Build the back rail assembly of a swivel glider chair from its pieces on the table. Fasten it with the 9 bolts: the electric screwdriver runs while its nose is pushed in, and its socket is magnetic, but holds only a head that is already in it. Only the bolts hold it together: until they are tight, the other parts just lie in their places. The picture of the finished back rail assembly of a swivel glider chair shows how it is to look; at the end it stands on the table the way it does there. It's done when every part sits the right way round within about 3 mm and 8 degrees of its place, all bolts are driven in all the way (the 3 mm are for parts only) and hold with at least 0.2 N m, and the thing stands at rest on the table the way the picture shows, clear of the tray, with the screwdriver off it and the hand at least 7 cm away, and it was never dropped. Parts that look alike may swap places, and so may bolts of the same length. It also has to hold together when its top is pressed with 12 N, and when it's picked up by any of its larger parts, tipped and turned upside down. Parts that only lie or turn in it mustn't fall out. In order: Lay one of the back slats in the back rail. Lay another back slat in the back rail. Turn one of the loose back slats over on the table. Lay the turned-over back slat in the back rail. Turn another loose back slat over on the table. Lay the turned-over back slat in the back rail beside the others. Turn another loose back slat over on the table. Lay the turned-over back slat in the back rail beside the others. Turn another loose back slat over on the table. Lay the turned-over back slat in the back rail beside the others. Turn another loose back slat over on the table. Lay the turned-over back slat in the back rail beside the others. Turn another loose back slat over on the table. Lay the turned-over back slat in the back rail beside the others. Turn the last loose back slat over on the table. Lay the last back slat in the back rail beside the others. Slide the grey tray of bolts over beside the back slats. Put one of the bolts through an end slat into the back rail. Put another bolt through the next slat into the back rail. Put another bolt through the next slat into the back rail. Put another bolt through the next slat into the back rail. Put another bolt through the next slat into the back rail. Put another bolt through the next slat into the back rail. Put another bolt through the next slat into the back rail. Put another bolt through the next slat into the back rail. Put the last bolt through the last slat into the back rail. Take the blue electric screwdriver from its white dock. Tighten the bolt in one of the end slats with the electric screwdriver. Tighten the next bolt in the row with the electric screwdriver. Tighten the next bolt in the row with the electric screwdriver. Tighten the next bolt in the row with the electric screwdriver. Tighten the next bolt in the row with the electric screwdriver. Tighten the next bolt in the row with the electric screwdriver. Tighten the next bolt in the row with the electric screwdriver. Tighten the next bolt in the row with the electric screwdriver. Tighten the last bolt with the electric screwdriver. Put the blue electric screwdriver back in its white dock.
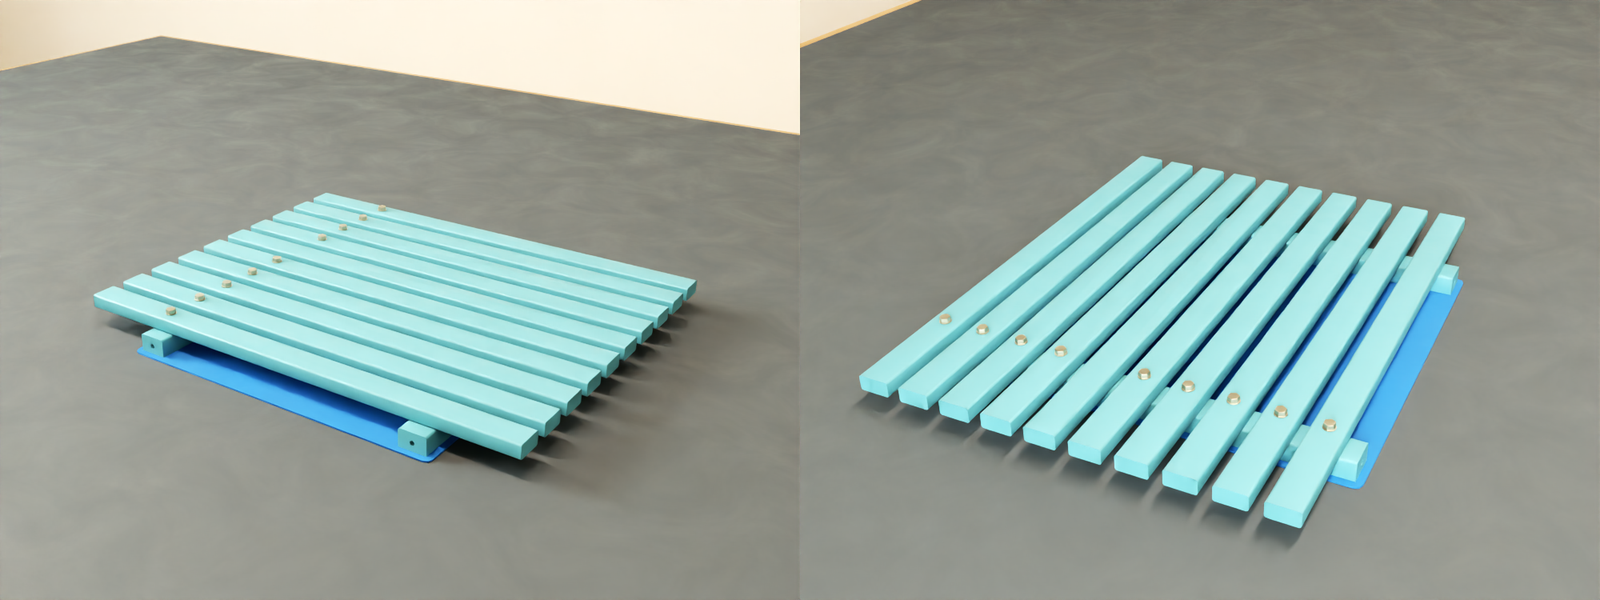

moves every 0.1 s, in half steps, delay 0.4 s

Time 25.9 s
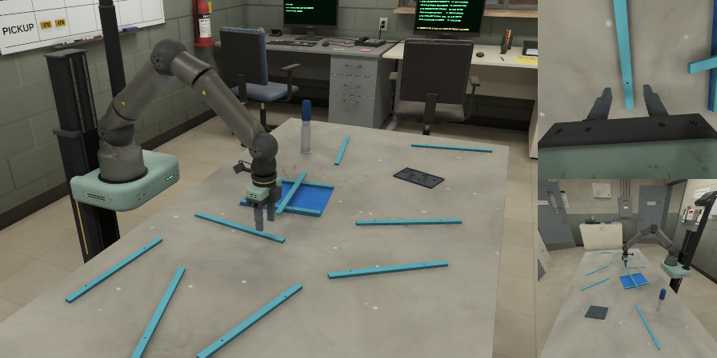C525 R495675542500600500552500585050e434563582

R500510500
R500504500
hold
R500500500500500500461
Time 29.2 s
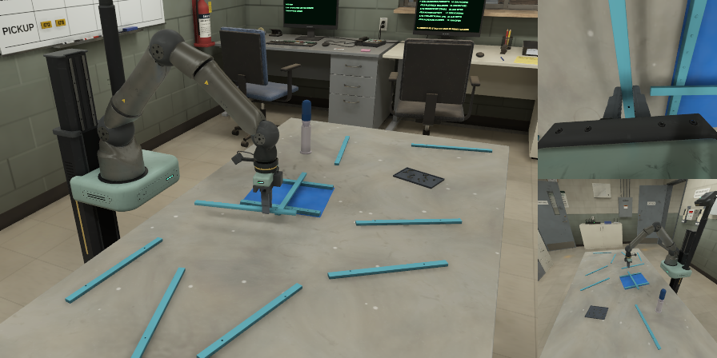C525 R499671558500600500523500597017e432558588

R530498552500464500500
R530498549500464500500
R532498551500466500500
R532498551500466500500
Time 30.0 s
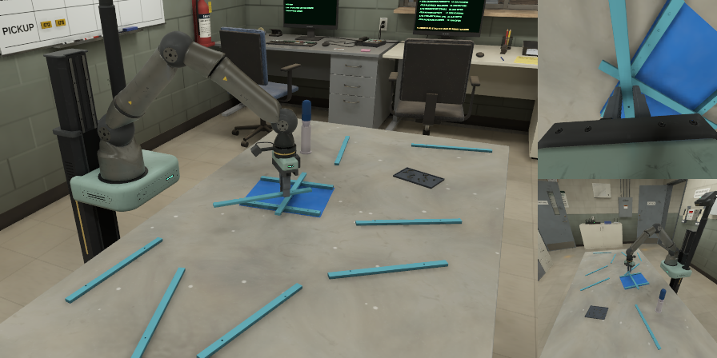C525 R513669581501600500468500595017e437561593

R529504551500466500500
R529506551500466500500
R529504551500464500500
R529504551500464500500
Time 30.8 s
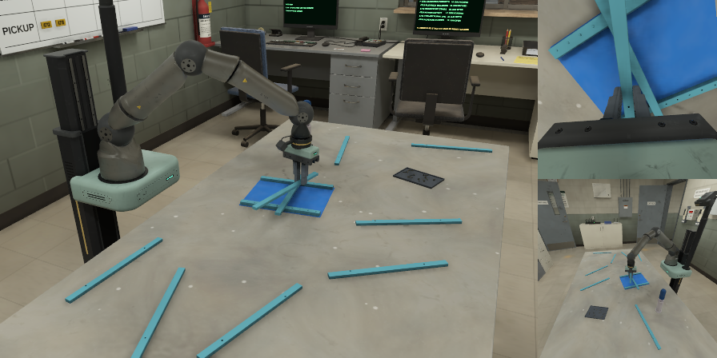C525 R526671604501600501423500563017e446568598

R510504519502486499500
hold
hold
hold
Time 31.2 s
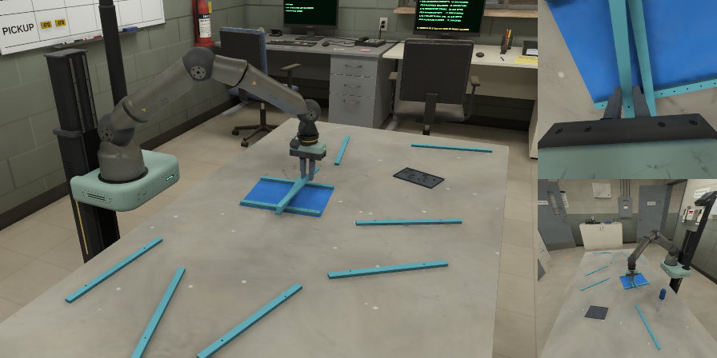C525 R532672614501600501410500544017e451573602

hold
R500498500498500501500
hold
R500500500
hold
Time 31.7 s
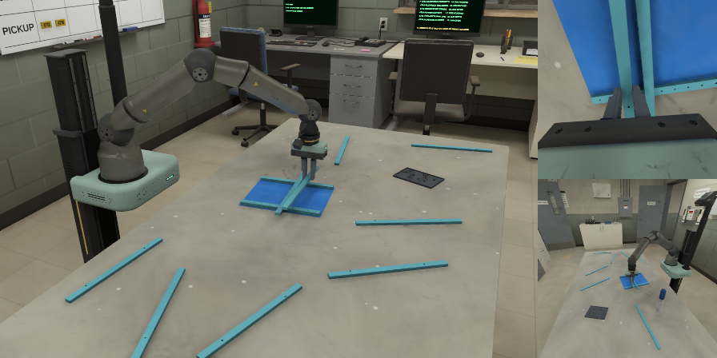C525 R533673615501600502408500540017e452574602

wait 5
R500506500
R499518503
R498528504
R499528503
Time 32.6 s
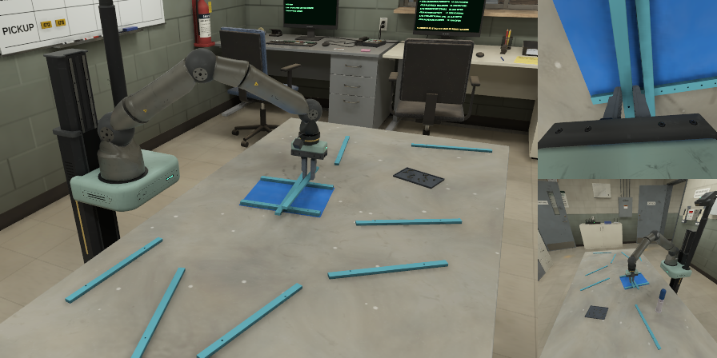C525 R533673615501600501408500540017e452574602

R500522500
R500516500
R500508500
R500504500
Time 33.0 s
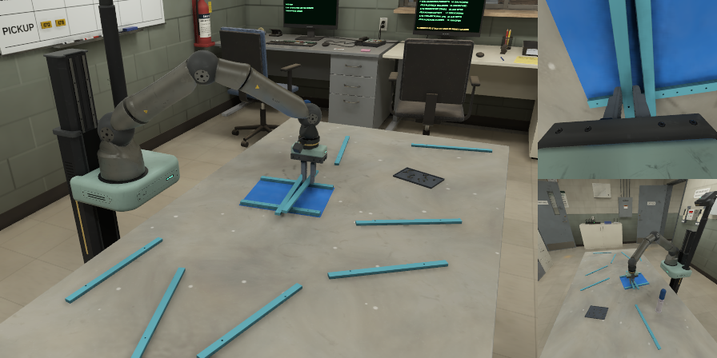C525 R533677616500600501408500540017e453576602

hold
hold
hold
hold
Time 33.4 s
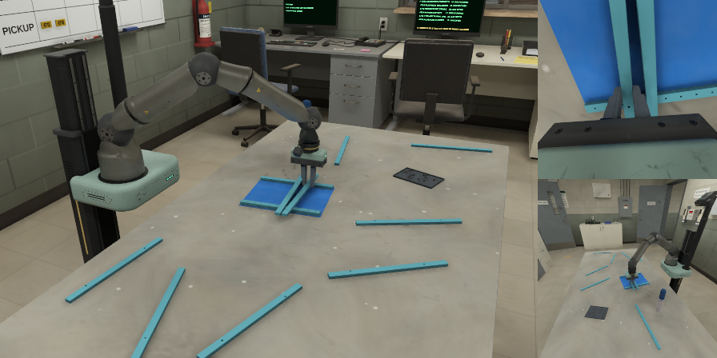C525 R533680616501600500408500540017e454577603

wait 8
R500502500502500499515
R500502500502500499508
hold
hold
R500498500
R500486500
R498476501501500502500
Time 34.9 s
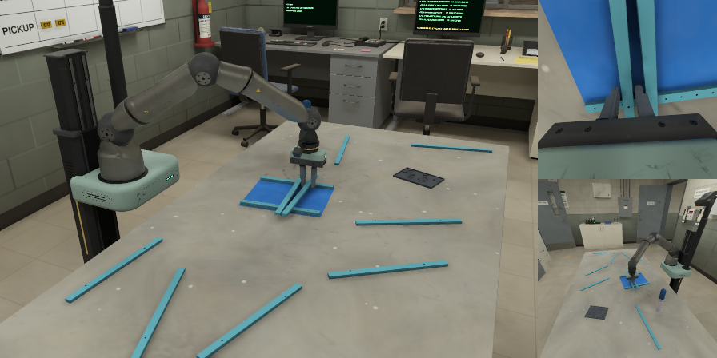C525 R533680616501600501408500540025e454577602

R491478504503496512500
R483488507506492520540
R487496506504494514540
R494498502503498505540
R498500501501500502515
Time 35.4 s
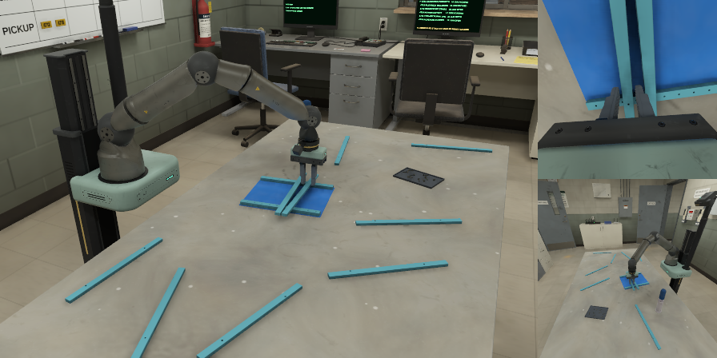C525 R532677616501600501408500540025e454576602

hold
hold
R498500501
R489502505502496511500
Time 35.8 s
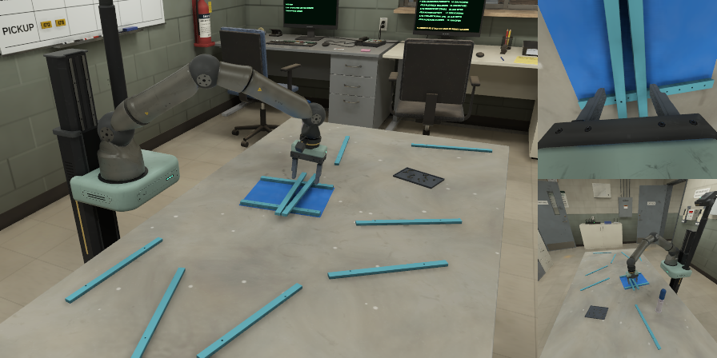C525 R530675617491599505407490536070e455578601

R478504507506492520500
R484512506504494514500
R494514502
R500508500
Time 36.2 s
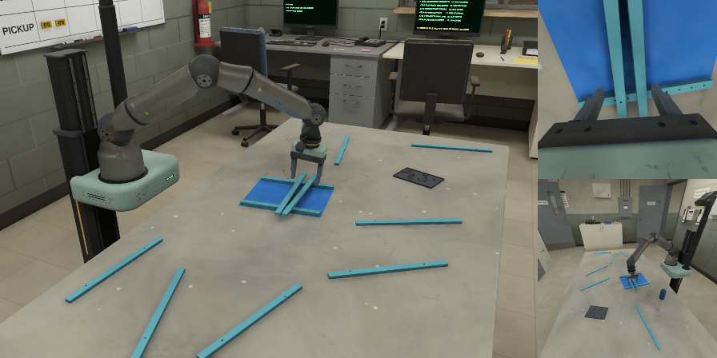C525 R530676617490599504407489536076e455578601

hold
hold
hold
hold
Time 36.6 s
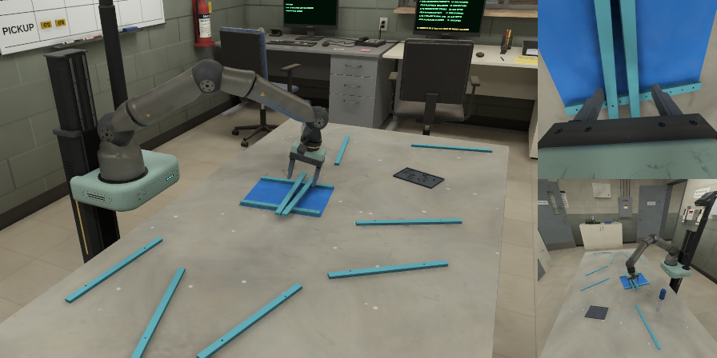C525 R527678618481598506407480532076e457582601

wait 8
R500502500501500502484
hold
R500500500
hold
R500500500500500500492
hold
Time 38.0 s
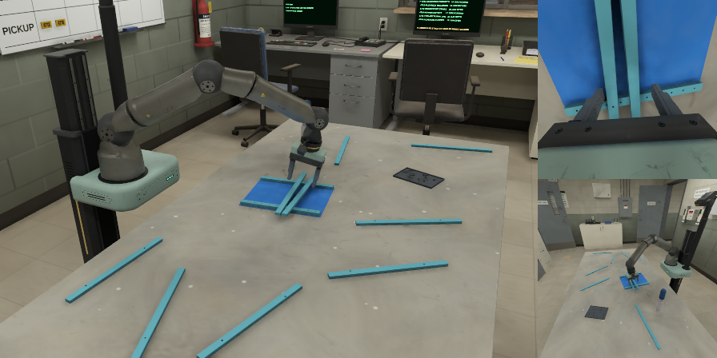C525 R527678618481598507408480532064e457582601

R500500500500500500496
hold
R500500500500500500496
hold
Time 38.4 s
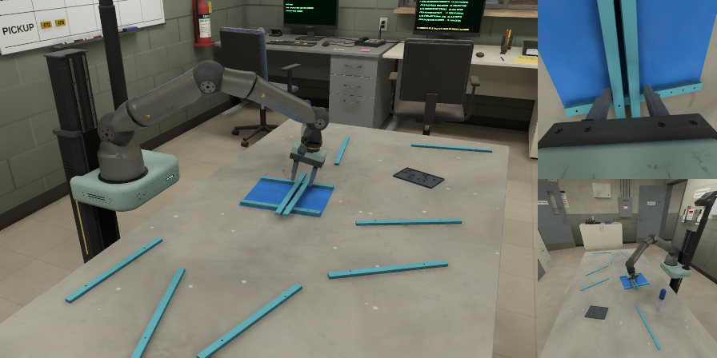C525 R527678618480598507408479532052e457583601

hold
hold
hold
hold
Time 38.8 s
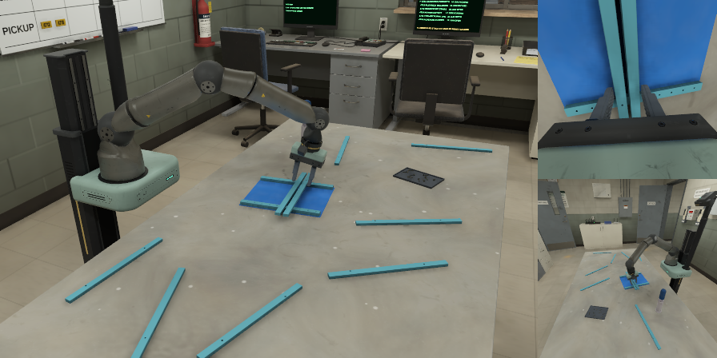C525 R527678618480598507408479532044e457583601

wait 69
R500500500500500500506
R502484496
R505464489
R492466462499500498500
R469482432498498497500
R455492414499496496500
R452496414
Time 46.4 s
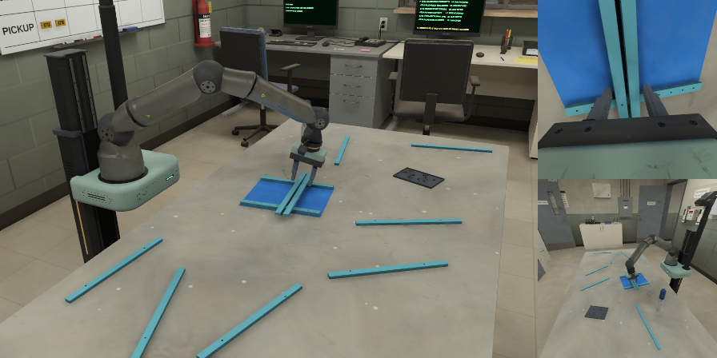C525 R527677618480598507408479532050e457582601

R451500412499498498500
R450500413498496497500
R450498413
R452496414499498498500
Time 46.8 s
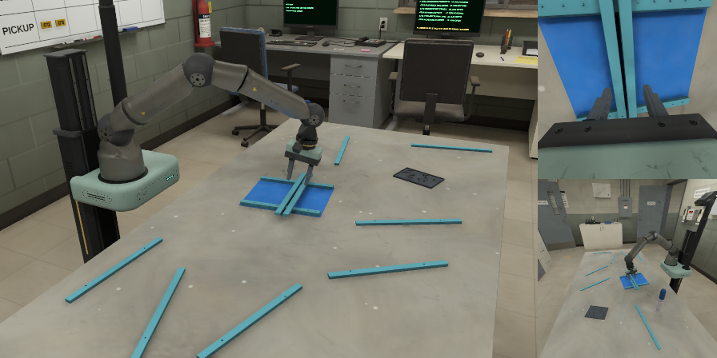C525 R522672605483598506407482531050e450575594

R452498414499496496500e458482458
R451498415
R452498414499498498500
R454498416498496497500
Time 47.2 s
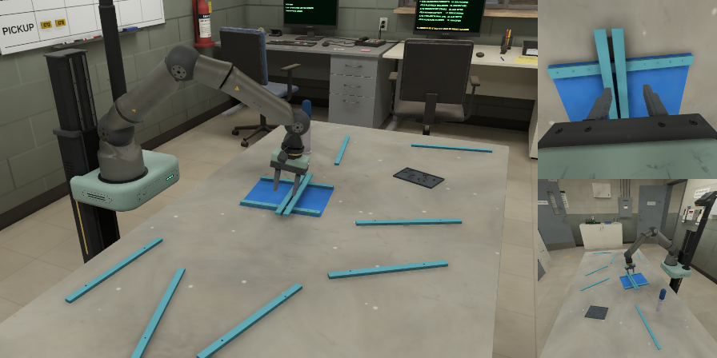C525 R510671585485599505406484529050e441568585

R451498412
R450498411499498498500
R451500412498496497500
R451500415499496496500
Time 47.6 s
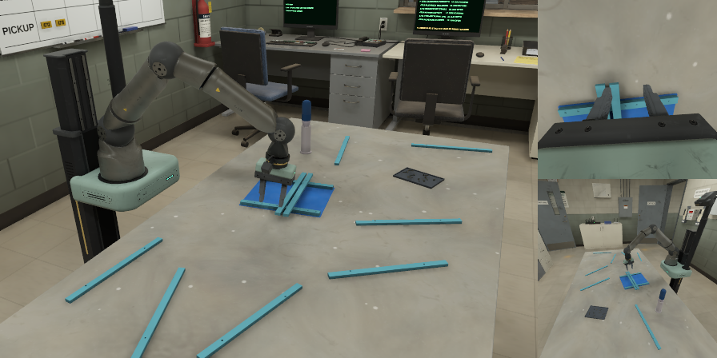C525 R500671566487599504405486527050e432565577

R451498415
R452500414499498498500
R452500414498496497500
R452498414499496496500
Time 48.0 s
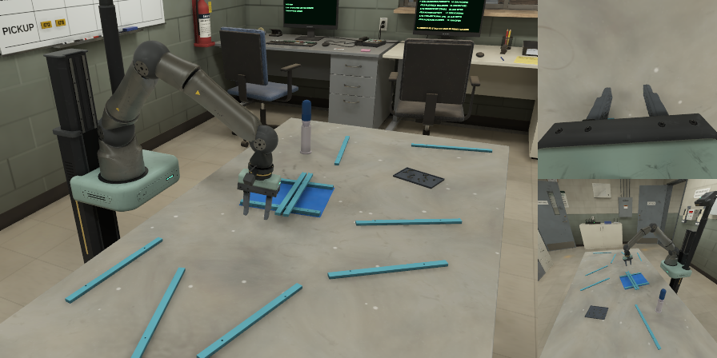C525 R489671546489599502404489525050e423563570

R451498412499498496500
R451498412498498497500
R451500412498496497500
R451500412
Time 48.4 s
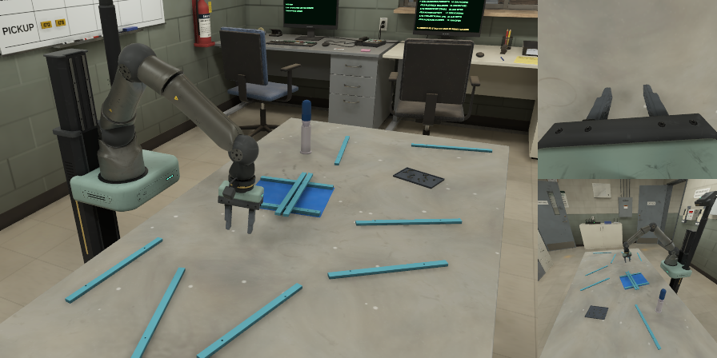C525 R478671527492600502403492522050e416564563

R451498412498498497500
R450498413499496496500
R450498413
R452498414498498497500
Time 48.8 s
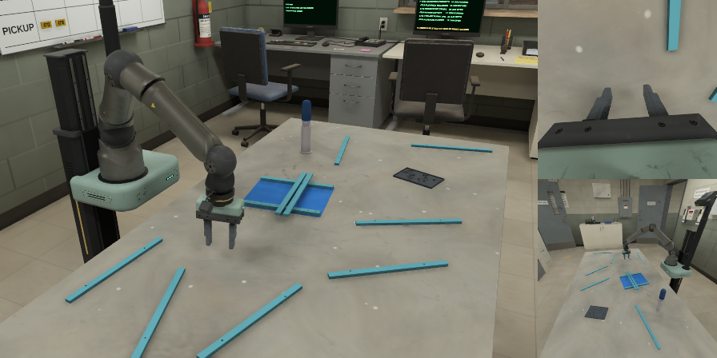C525 R467670507495600501402495520050e408567556

R454498416498496497500
R452498417499496496500
R456500423
R463500433499498498500
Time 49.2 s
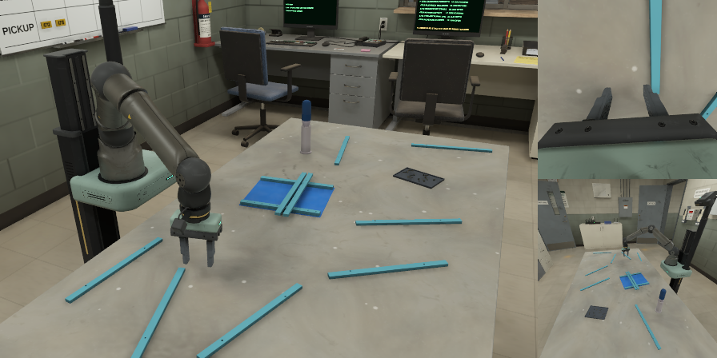C525 R456670487497600501402497518050e402573548

R478500459
hold
R500500500
hold
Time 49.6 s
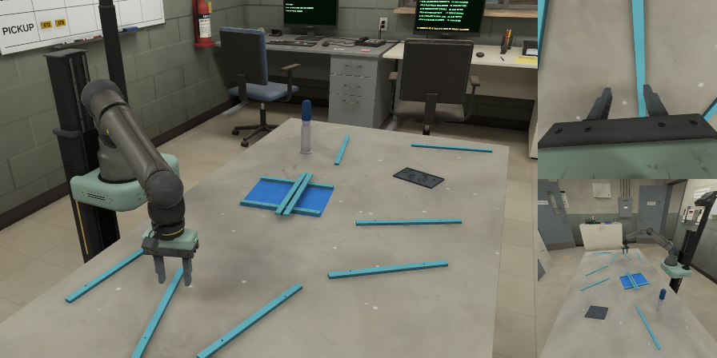C525 R445669469500600500401500515050e397583540

hold
hold
hold
hold
